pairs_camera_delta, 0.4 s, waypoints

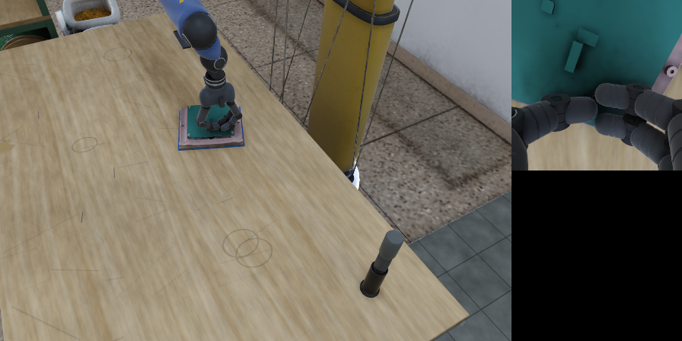R -118 -139 1313, 0 66 75, 91 -30 27, 0, tips 0 -11 159, 15 8 160, -15 9 160. Base. Camera 1696, 1 -66 -75

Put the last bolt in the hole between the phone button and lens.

position x=-1 y=+1 z=+3 thumb thumb_x=+0 thumb_y=+1 thumb_z=+0 index index_x=+0 index_y=-1 index_z=+0 middle middle_x=+0 middle_y=+0 middle_z=+0 | base forward=+0 left=+0 turn_left=+0.0
